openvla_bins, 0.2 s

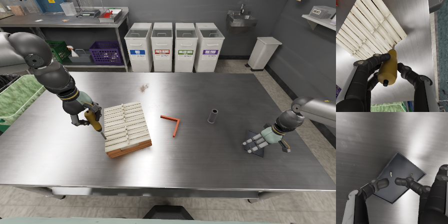R 518 184 730, 0 66 75, -98 16 -14, 11, tips 0 -15 129, 23 102 130, 0 13 131, -23 101 131. L -332 30 564, -2 58 81, -45 72 -53, 30, tips 0 19 144, 23 -12 144, 0 -29 146, -23 -14 145. Base. Camera 698, 0 -66 -75

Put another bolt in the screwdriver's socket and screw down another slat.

128 128 128 128 128 128 22 128 128 128 128 128 128 128 128 128 128 128 128 128 128 128 128 128 128 30 128 128 128 128 128 128 128 128 128 128 128 128 128 128 128
